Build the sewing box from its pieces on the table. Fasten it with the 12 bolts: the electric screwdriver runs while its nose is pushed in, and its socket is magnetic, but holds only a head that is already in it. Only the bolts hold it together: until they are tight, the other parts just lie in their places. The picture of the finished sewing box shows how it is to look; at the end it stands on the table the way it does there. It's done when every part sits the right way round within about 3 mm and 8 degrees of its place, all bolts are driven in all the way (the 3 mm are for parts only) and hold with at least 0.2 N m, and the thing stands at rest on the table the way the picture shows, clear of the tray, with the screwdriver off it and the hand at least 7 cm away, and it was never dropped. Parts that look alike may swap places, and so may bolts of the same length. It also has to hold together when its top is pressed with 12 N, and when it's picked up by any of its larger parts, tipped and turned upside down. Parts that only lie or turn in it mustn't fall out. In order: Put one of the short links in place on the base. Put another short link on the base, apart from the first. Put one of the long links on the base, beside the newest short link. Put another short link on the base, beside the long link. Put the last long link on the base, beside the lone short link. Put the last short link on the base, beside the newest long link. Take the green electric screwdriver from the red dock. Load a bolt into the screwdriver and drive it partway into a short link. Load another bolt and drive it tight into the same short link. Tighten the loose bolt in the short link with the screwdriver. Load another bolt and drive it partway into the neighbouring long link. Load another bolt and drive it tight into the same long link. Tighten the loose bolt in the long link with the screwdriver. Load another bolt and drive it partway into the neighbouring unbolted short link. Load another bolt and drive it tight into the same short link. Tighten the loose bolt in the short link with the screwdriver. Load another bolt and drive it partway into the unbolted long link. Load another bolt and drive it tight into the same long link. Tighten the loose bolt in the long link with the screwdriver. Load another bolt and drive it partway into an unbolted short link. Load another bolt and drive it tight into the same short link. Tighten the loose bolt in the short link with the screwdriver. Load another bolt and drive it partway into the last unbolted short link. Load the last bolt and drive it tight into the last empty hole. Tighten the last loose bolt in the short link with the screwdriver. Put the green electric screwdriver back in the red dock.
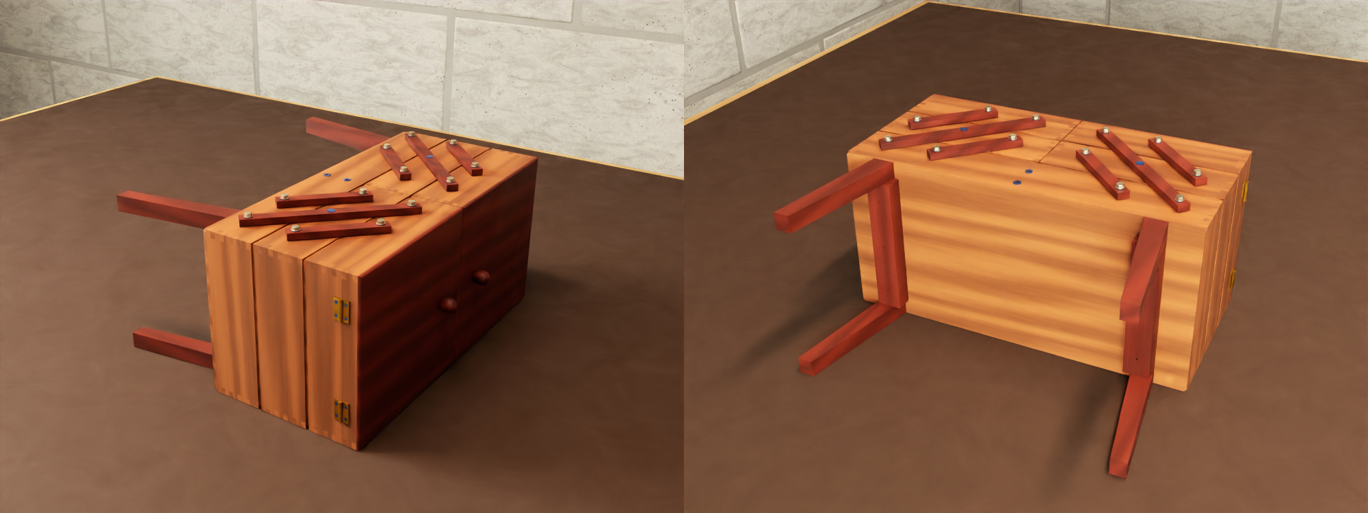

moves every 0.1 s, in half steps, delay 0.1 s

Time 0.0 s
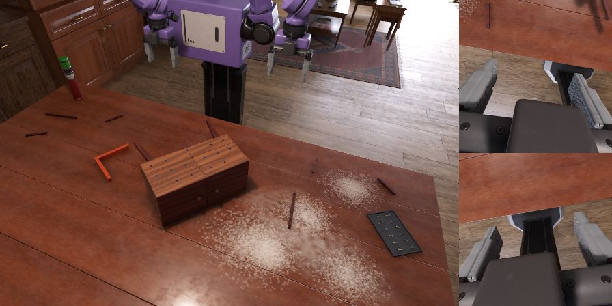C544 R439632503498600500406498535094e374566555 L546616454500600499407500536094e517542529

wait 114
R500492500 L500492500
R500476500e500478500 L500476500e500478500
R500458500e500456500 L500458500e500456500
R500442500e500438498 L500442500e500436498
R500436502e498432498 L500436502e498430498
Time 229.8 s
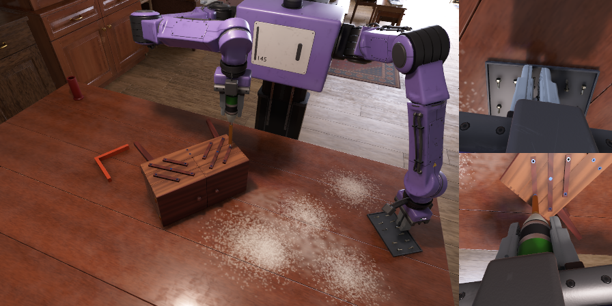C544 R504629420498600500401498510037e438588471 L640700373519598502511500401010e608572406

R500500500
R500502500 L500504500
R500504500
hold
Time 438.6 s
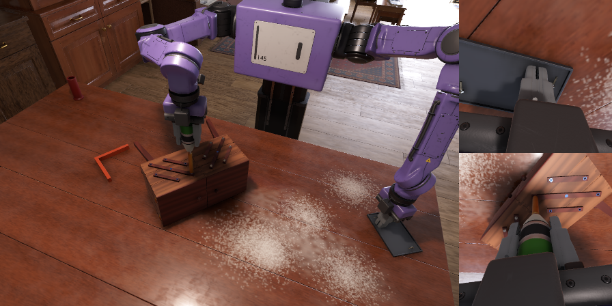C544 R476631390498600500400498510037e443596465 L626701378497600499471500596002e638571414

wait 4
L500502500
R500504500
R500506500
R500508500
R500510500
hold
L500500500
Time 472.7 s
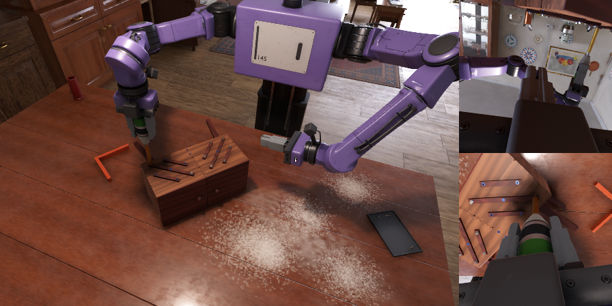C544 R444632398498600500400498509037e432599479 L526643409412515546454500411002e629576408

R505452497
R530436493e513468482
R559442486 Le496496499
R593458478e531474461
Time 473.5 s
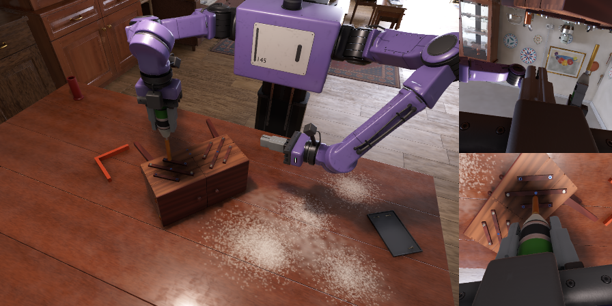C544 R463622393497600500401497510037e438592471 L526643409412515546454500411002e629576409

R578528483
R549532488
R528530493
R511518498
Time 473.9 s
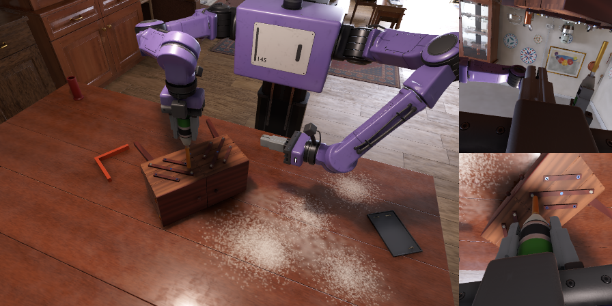C544 R475627390497600499401498510037e443594466 L526643409412515546454500411002e629576409

hold
R502502502
hold
hold
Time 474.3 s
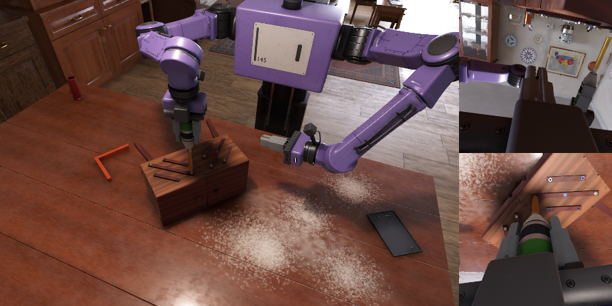C544 R476629390498600499400498510037e443594466 L526643409412515546454500411002e629576409

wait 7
R500500502
R500504502
R500506502
R500508502
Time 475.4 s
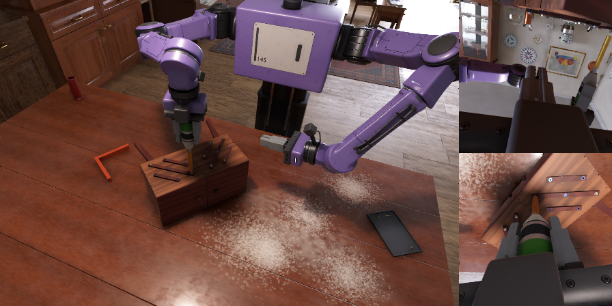C544 R476630390498600499400498510037e443595466 L526643409412515546454500411002e629576409

R500508500
R500510500
R502510500
R502508502
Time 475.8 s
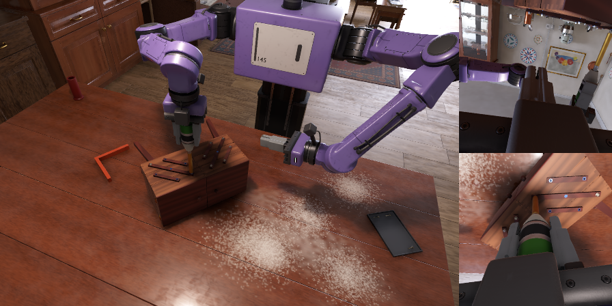C544 R476631390498600499400498510037e443596466 L526643409412515546454500411002e629576409

R502508500
R500510500
hold
R502508500
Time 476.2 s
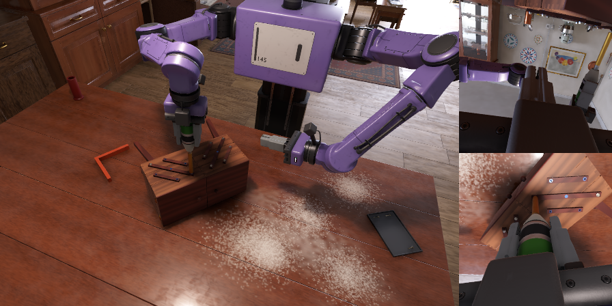C544 R476631390497600499400498510037e443596466 L526643410412515546454500411002e629576409

R502506502
hold
R500506500
R496508499
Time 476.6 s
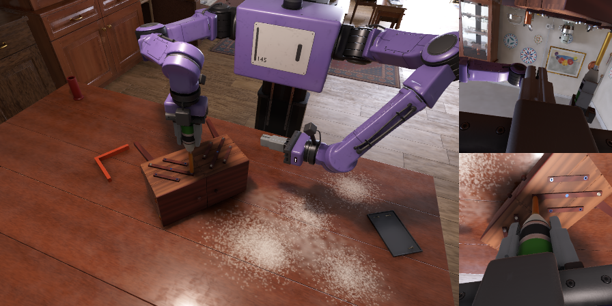C544 R476631390498600499400498510037e443596466 L526643410412515546454500411002e629576409

R496510499
R500510500
R500510498
R498512498
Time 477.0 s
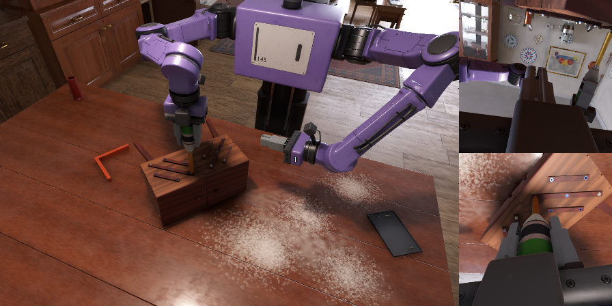C544 R476632390498600499400498510037e443596466 L526643410412515546454500411002e629576409

R500512500
hold
hold
R500510500
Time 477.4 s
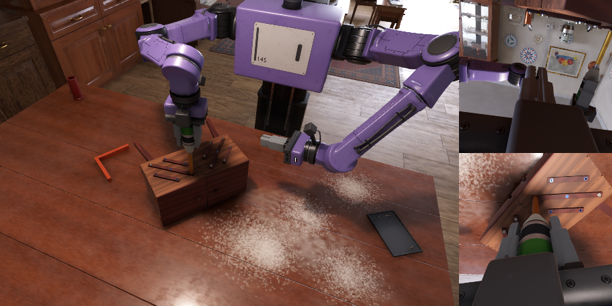C544 R476632390497600499400498510037e443596466 L526643410412515546454500411002e629576409

hold
hold
hold
hold
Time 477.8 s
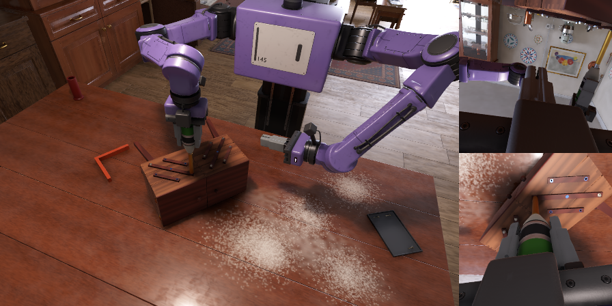C544 R476633390497600499400497510037e443596466 L526643410412515546454500411002e629576409

hold
hold
hold
hold
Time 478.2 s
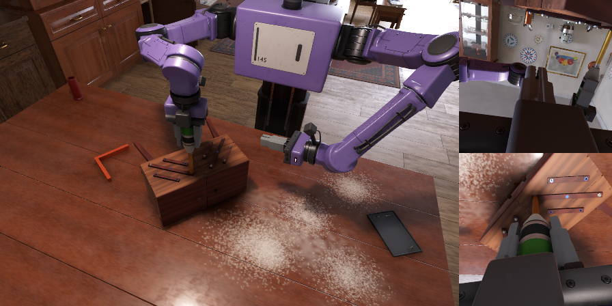C544 R476633390497600499400497510037e443596466 L526643410412515546454500411002e629576409

hold
hold
hold
hold
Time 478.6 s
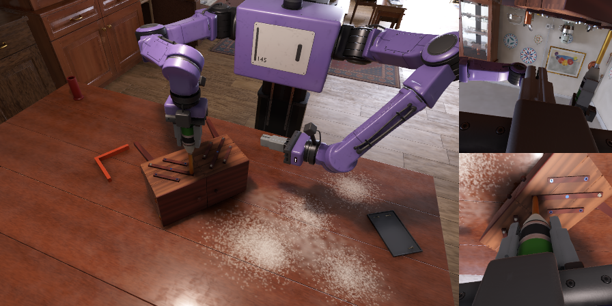C544 R476633390497600499400497510037e443596466 L526643410412515546454500411002e629576409

hold
hold
hold
hold
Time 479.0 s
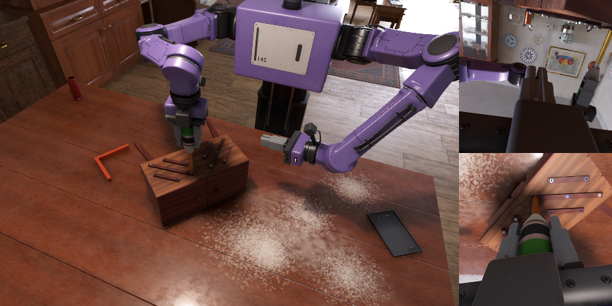C544 R476633390497600499400497510037e443596466 L526643410412515546454500411002e629576409

hold
hold
hold
hold
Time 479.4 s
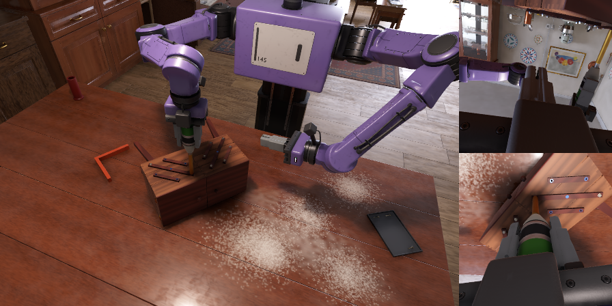C544 R476633390497600499400497510037e443596466 L526643410412515546454500411002e629576409

hold
hold
hold
hold
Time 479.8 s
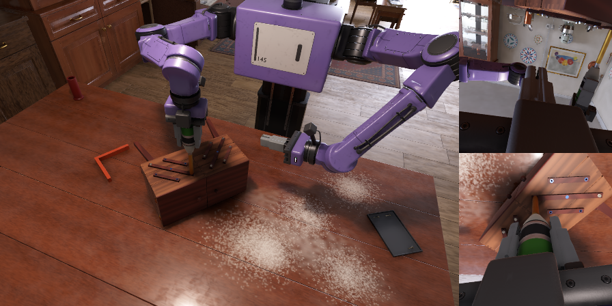C544 R476633390497600499400497509037e443596466 L526643410412515546454500411002e629576409

hold
hold
hold
hold
hold
hold
hold
hold
hold
hold
hold
hold
hold
hold
hold
R500508500
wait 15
R500506500 L498500500
R500496500 L491500503
R500484500 L484498507
R502468500e505486497 L478498512
